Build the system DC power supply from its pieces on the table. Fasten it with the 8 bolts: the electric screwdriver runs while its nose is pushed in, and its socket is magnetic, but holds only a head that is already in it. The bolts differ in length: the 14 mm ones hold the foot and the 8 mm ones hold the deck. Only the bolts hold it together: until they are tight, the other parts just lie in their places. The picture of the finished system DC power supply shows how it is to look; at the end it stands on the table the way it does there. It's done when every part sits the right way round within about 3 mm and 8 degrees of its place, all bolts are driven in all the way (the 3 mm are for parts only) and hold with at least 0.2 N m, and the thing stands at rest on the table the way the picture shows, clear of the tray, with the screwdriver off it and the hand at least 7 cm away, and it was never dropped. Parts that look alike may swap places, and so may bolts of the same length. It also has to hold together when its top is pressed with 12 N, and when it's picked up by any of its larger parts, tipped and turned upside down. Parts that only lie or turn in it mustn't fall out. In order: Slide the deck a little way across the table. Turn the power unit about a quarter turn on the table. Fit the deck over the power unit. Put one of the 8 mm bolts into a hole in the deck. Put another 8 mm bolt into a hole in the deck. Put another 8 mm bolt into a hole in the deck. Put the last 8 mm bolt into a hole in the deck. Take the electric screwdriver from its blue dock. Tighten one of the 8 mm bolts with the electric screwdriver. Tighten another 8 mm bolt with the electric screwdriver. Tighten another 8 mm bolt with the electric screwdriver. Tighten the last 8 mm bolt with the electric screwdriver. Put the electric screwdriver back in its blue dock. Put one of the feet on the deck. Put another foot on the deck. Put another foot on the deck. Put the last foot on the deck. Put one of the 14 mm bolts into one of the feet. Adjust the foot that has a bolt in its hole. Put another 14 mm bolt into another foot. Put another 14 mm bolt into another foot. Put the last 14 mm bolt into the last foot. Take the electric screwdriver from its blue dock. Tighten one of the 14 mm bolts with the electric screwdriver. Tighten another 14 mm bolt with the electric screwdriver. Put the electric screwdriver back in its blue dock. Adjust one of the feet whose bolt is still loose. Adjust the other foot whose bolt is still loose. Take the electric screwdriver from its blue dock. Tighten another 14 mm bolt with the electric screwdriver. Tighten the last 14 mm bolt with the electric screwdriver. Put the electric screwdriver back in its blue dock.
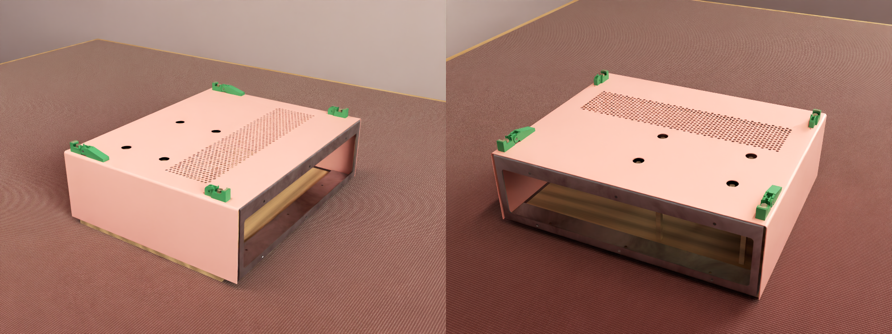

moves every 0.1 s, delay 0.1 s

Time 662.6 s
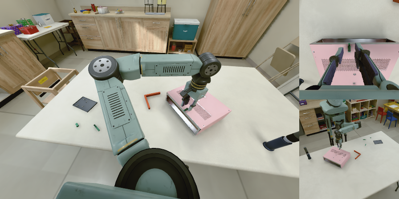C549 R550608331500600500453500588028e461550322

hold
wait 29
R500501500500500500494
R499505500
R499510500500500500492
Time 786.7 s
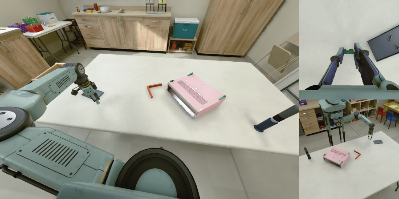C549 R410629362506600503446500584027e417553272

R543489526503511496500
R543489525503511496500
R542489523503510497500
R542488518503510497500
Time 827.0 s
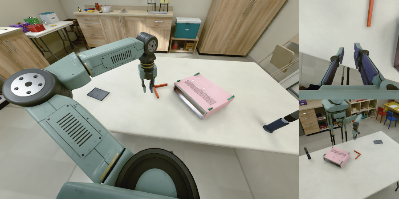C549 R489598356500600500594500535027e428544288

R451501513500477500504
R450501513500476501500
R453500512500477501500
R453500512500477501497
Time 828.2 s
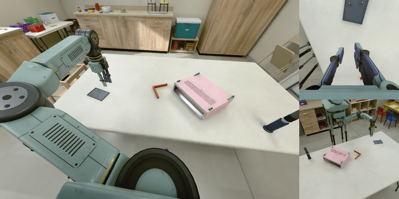C549 R424598372501600499513500599031e424547283

R455519513501473501496
R461529511500474501500
R467538510500474501500
R475543508501475501500
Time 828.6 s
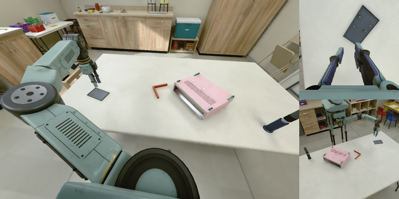C549 R405608377501600499473501596029e425554290

R479544507501477501500
R483539505500480501500
R488532504500484501500
R492523503501489501500
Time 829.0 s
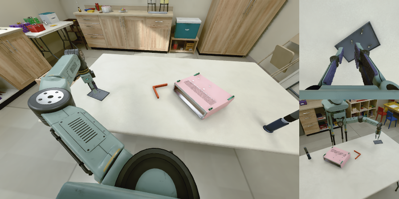C549 R396626379501600499443501582029e426564295

R496514502501494501500
R499506501500497500500
R500501500500499500500
hold
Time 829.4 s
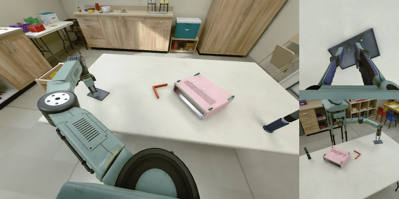C549 R395631380500600500436500577029e426566295

hold
hold
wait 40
R501501500500500500491
R501504501
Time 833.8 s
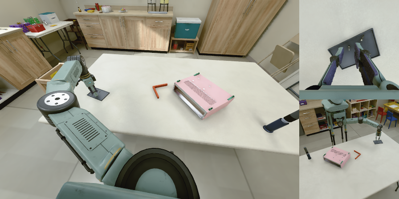C549 R395631380500600500436500577029e426566295

R501509501500500500483
R502511502
R502512501
R501510501
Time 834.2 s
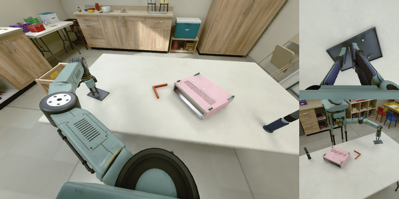C549 R396636380500600500436500577012e426568295

R500508500
hold
R500503500
R500503500500500500494
hold
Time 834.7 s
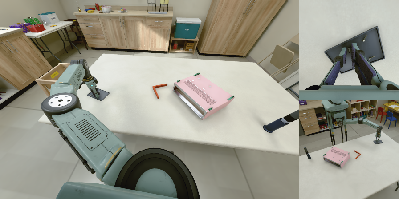C549 R395637380500600500436500577012e426569296

hold
hold
R500500500
R500500500500500500497
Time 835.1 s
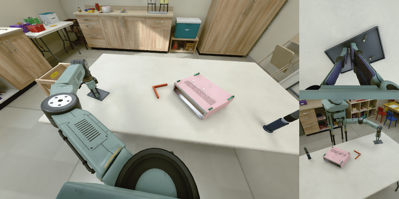C549 R396637380500600500436500577006e426568295

hold
hold
R500503500
hold
hold
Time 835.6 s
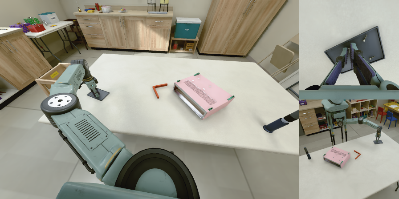C549 R396637380500600500436500577006e426569295

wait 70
R500497500
R500490500
R500476501
R500464501
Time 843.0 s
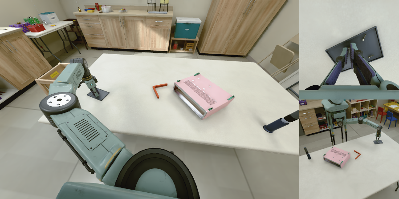C549 R396632380500600500436500577006e426566295

R501458501
R501453501
R501451500
R499450499
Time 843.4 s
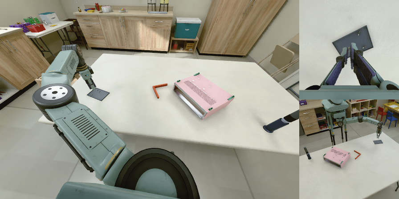C549 R396612381500600501436499577006e429557296

R499455499
R500461499
R501471500
R500481501
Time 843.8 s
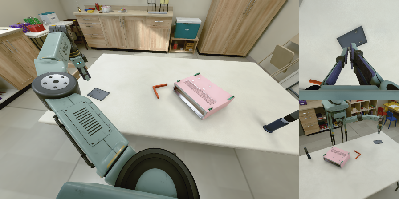C549 R396594380500600501436500577006e433550300

R500490501
hold
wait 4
R501500501
R508502507500501500500
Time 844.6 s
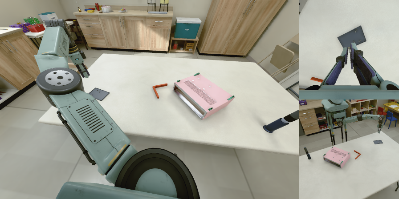C549 R396592381500600500436500577006e435549301

R523505518500503500500
R542510532500505501500
R561515542501506502500
R580520548501508502500e528501525
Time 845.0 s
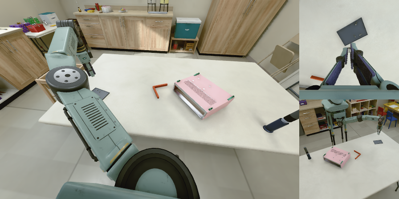C549 R409595391499600501440499580006e441551308

R596523548501510501500
R611526544501511500500e541500529
R616529534501511500500
R619530523501510500500e544500523
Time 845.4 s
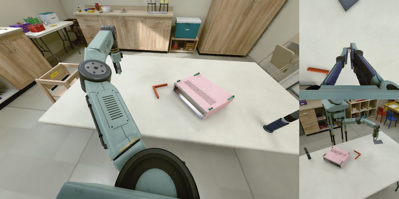C549 R453606411498600501453498588006e459551321

R618532512500510499500e545500520
R609530502499509498500e543501516
R597528494499508498500
R578524489499506499500e531500508
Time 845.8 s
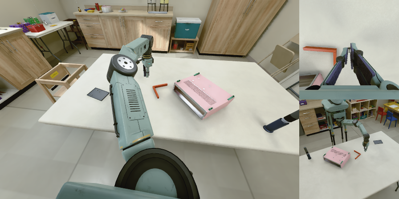C549 R503619415499600501466499594006e479552329

R556518489500504499500
R536510492
R515505496500501499500
R503501499
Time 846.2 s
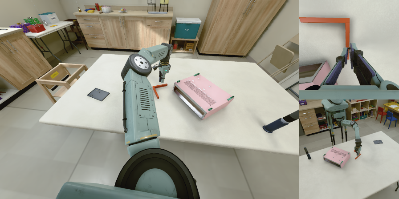C549 R525627411499600500471499596006e485553331

hold
hold
hold
hold
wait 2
